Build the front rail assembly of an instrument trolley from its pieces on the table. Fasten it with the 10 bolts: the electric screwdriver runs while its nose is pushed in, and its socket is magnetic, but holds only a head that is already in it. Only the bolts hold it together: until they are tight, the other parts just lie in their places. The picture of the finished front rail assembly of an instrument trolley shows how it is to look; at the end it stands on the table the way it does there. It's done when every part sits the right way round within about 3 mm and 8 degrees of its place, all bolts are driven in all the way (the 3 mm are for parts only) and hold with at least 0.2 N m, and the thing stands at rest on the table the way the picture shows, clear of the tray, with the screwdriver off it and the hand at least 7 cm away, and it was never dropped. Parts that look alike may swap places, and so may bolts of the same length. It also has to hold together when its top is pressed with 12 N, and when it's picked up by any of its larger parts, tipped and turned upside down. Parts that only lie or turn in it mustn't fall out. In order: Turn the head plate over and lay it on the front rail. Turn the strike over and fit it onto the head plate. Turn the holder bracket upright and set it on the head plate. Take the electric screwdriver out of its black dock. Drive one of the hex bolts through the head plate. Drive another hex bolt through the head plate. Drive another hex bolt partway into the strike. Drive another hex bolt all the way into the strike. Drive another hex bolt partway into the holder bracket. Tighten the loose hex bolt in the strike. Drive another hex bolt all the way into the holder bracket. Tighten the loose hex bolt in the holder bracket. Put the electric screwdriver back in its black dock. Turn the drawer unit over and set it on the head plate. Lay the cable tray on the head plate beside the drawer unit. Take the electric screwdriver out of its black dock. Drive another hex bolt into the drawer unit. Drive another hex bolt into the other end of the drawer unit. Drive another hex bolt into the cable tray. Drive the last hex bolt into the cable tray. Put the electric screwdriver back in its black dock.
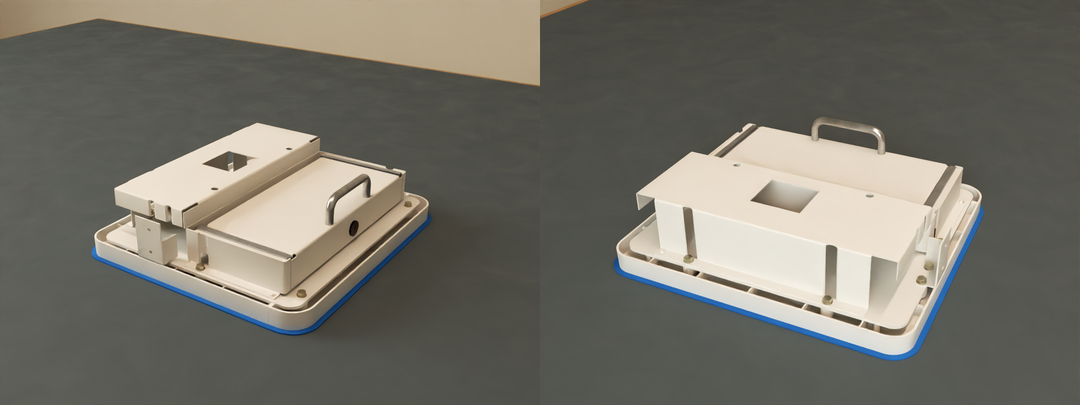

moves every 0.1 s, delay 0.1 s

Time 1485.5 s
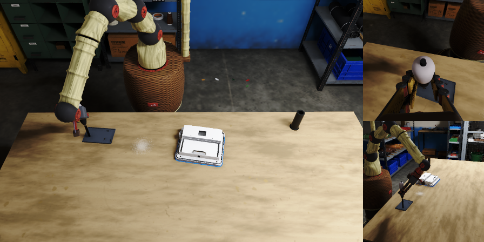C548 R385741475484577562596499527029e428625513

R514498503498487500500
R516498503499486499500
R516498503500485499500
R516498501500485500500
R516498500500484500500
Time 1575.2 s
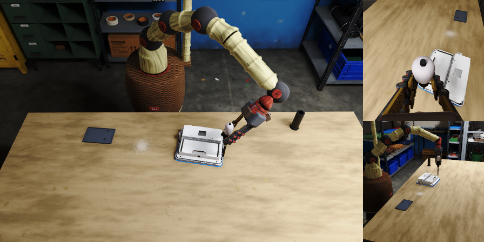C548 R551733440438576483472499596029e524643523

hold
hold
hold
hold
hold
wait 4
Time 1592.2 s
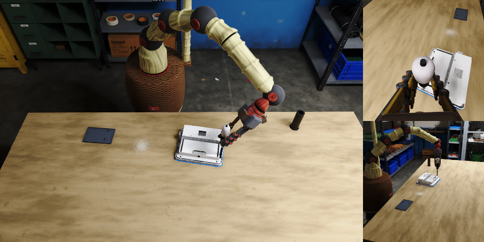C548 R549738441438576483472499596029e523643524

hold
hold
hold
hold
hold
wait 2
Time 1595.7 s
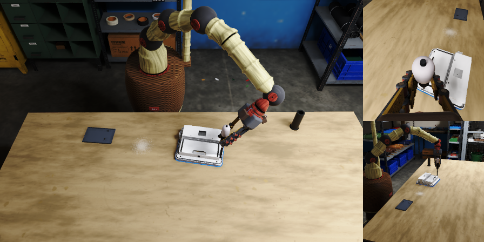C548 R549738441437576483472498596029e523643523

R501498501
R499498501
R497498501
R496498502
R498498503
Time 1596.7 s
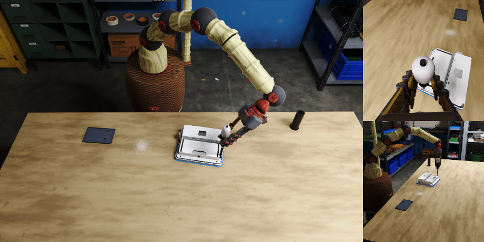C548 R549738441437576484472497596029e524644523

R499498500
hold
hold
hold
hold
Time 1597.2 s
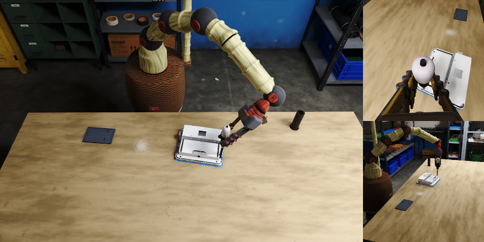C548 R549738441437576484472497596029e524644523

hold
hold
hold
hold
hold
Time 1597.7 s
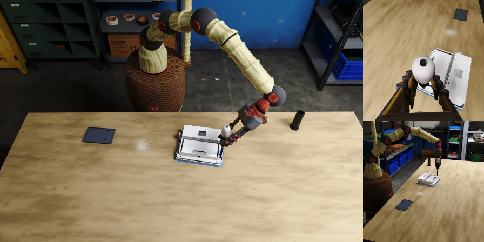C548 R549738441437576484472497596029e524644523

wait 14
R499499501
R499500502
R499501503
R499502502
hold
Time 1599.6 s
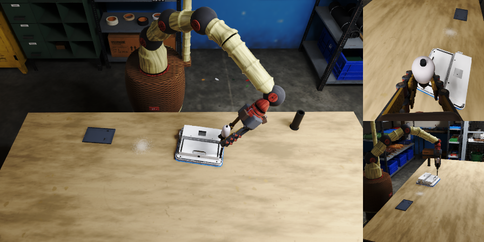C548 R549738441437576483472498596029e524643523

hold
R499502501
hold
hold
R499502501
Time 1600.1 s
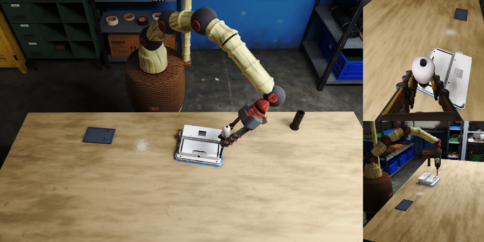C548 R549738441437576483472498596029e524644523

hold
hold
hold
R499502501
hold
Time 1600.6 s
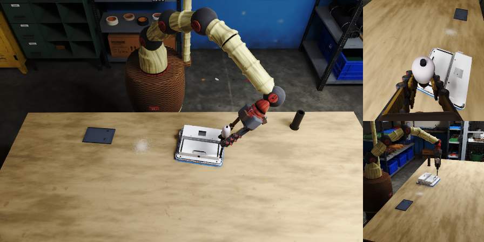C548 R549739441437576483472498596029e524644523

R499502501
hold
R499502501
hold
R499502501
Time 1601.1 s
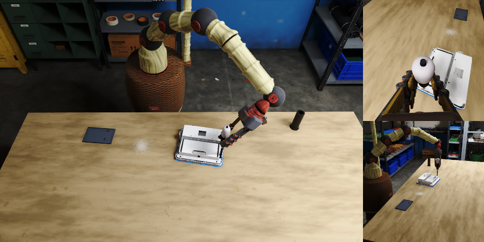C548 R549739441437576483472498596029e524644523

hold
hold
R499502501
hold
hold
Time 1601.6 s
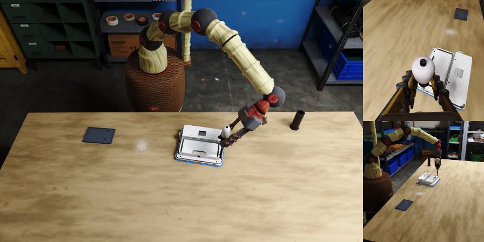C548 R549739441437576483472498596029e524644523

R499502501
hold
hold
R499502501
hold
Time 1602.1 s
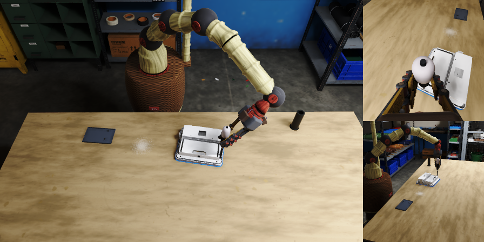C548 R549739441437576483472498596029e524645523

hold
R499502501
hold
hold
hold
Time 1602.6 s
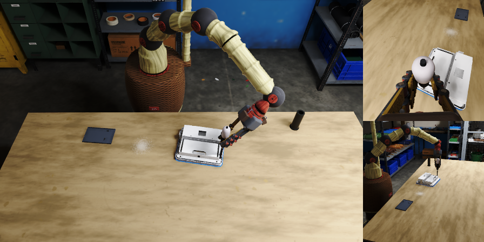C548 R549739441437576483471498596029e524644523

hold
hold
hold
hold
hold
hold
R499502501
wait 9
R499500501
R499497501
R499494501
R499492501
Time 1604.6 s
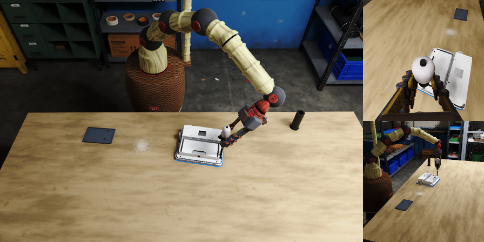C548 R549739441437576483472498596029e524644523

R500490501
R501487501
R501489502
hold
hold
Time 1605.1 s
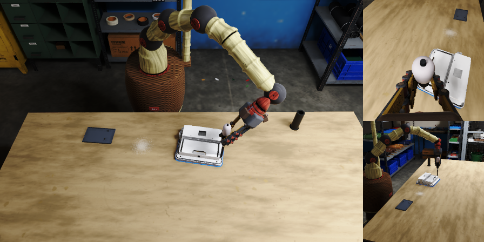C548 R549735441438576482472499596029e523642524

hold
hold
hold
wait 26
R498499502
R496501502
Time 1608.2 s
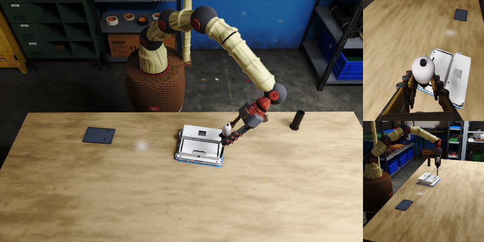C548 R549736441438576483472499596029e523642524

R496501502
hold
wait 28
R499498501
R499499501
R499500501
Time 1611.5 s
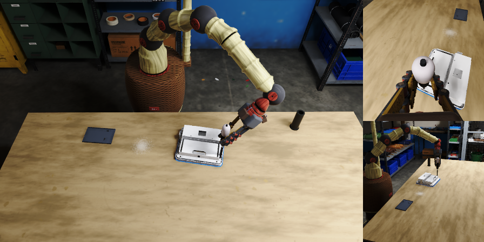C548 R549737441438576483472499596029e523642524

R499500501
R499500501
R499500501
R499501502
R499497501
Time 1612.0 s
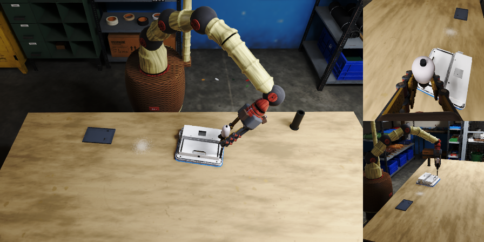C548 R549738441438576483472499596029e523643523

R499497501
hold
hold
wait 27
R499500502
R499502502
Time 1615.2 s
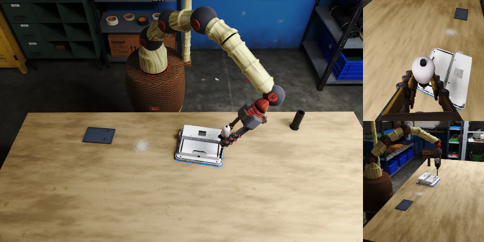C548 R549738441438576483472499596029e523643523

R499504502
R499504501
hold
R499502501
hold
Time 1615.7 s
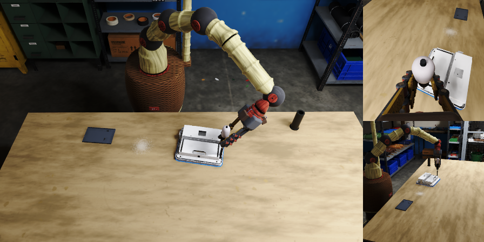C548 R549739441437576483472498596029e524644523

R499503501
hold
hold
hold
R498502501
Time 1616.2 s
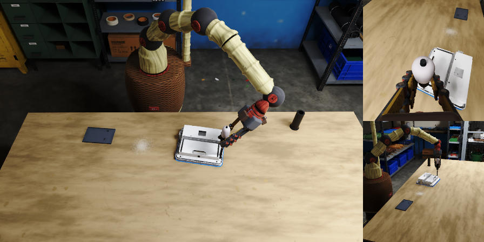C548 R549739441437576483471498596029e524644523

hold
hold
R499502501
R499503501
hold
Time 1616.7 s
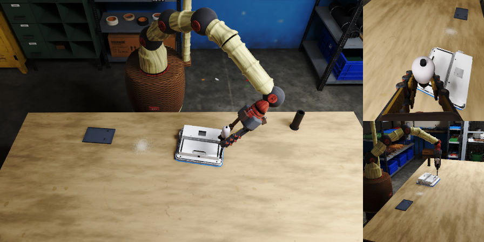C548 R549739441437576483472498596029e524644523

hold
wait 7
R498500501
R499497501
R499494501
R499493501
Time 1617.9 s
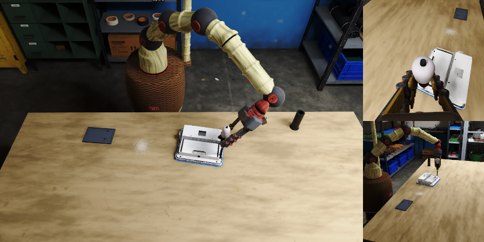C548 R549739441437576483472498596029e524644523

R500491501
R501488501
R501489501
hold
hold
